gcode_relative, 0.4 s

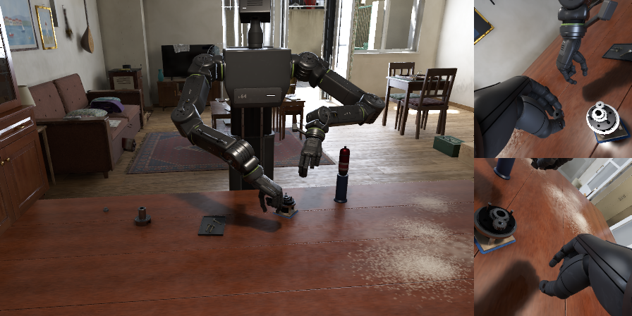R 592 -20 67, 0 0 -100, 34 94 0, 15, tips 12 20 104, 13 59 105, 5 37 62, -8 34 55, -18 33 50. L 502 103 148, 9 -14 -99, -91 38 -14, 11, tips 13 -27 104, 20 -51 105, 5 -50 105, -8 -35 49, -18 -35 44. Base. Camera 1563 -198 582, -94 7 -33, 8 100 -1

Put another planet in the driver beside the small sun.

T2 G91 G1 X4.9 Y-24.8 Z-28.7 A9.1 B12.0 C-1.0 S0.0
